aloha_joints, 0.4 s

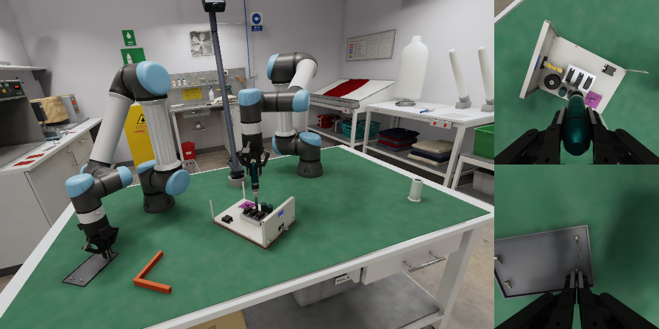R joints -50 0 145 145 90 -99, 371 -586 788, 0 0 -100, -75 66 0, 2. L joints 39 5 103 108 90 6, 372 -10 992, 1 -2 -100, -54 -84 1, 30. Camera 1167 -251 1360, -89 24 -38, 29 95 -8
[0.685, 0.082, 1.790, 1.892, 1.564, 0.111, 0.35, -0.879, 0.003, 2.526, 2.534, 1.575, -1.729, 0.02]

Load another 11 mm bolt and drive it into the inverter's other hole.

[0.685, 0.084, 1.798, 1.902, 1.564, 0.111, 0.23, -0.879, -0.035, 2.514, 2.483, 1.574, -1.729, 0.00]
